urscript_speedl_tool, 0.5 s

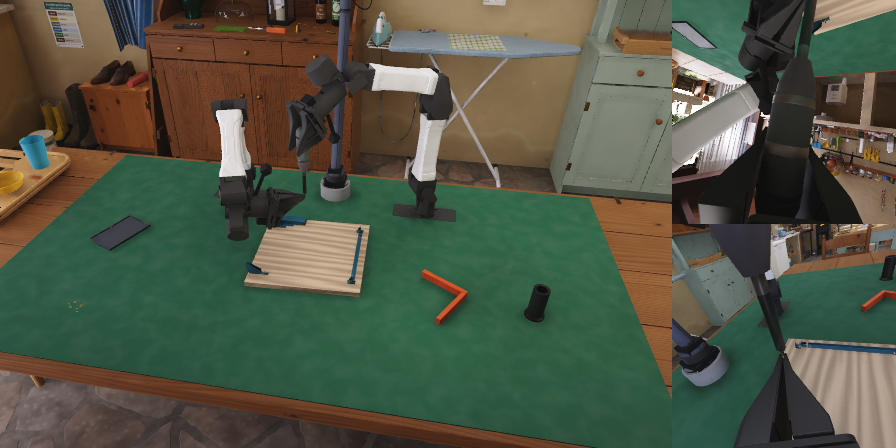R -98 764 1206, 94 23 24, 24 1 -97, 1. L -104 613 1197, -68 51 -54, 62 -1 -79, 35. Camera 916, 0 58 82, 100 0 0

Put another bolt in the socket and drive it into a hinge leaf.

speedl(in_tool([0.002, 0.000, 0.000, 0.00, 0.01, -0.01]), a=5) # right
rq_move(255) # right
speedl(in_tool([0.004, -0.019, -0.002, 0.83, 0.00, 0.47]), a=5) # left
rq_move(171) # left
